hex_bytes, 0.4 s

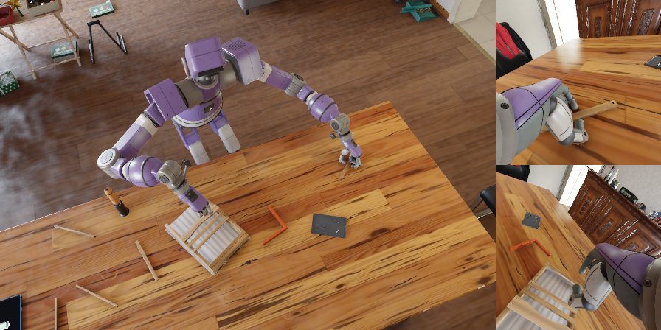R -274 1374 672, 0 100 0, 76 0 -64, 14, tips 18 27 107, 17 67 108, 6 44 74, -10 40 66. L 366 1641 1010, -21 91 -36, -87 0 50, 13, tips 17 -27 106, 17 -66 108, 7 -44 74, -10 -41 66. Base. Camera 2397, -6 84 53, 100 7 0

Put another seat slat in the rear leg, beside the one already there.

800800800800800800DD1800800800800800800800800800800800800800800800800800800F438017D37FF812854800800800800800800800800800800
